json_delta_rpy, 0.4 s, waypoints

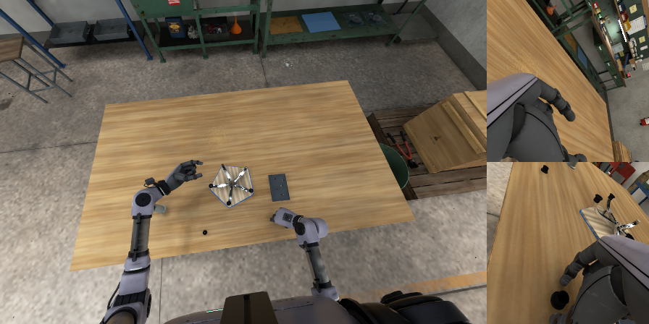R 212 -185 18, 0 0 -100, 50 86 0, 21, tips 15 21 125, 23 71 126, 5 44 74, -11 40 66, -27 38 60. L 451 148 247, 0 -100 1, -91 0 42, 27, tips 14 -18 124, 23 -75 126, 5 -44 74, -11 -40 66, -27 -38 59. Base. Camera 215 -7 890, 36 -4 -93, -12 -99 0

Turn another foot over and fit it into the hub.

{"right": {"position": {"x": 0.7, "y": 0.6, "z": 0.1}, "rotation": {"roll": 0.0, "pitch": 0.0, "yaw": -0.1}, "grip": 0.13, "thumb": {"thumb_x": 0.0, "thumb_y": 7.2, "thumb_z": 0.0}, "index": {"index_x": -0.5, "index_y": -4.5, "index_z": 0.0}, "middle": {"middle_x": 0.0, "middle_y": 0.0, "middle_z": 0.1}, "ring": {"ring_x": -0.2, "ring_y": -0.1, "ring_z": -0.5}, "little": {"little_x": 0.0, "little_y": 0.0, "little_z": 0.1}}, "left": {"position": {"x": 0.1, "y": 0.1, "z": 0.1}, "thumb": {"thumb_x": 0.1, "thumb_y": 0.2, "thumb_z": 0.0}, "index": {"index_x": -0.4, "index_y": -0.1, "index_z": 0.0}, "middle": {"middle_x": 0.0, "middle_y": 0.0, "middle_z": -0.4}, "ring": {"ring_x": 0.0, "ring_y": 0.0, "ring_z": 0.1}, "little": {"little_x": 0.0, "little_y": 0.0, "little_z": 0.1}}, "base": {"forward": -0.3, "left": -0.1, "turn_left": 0.0}}
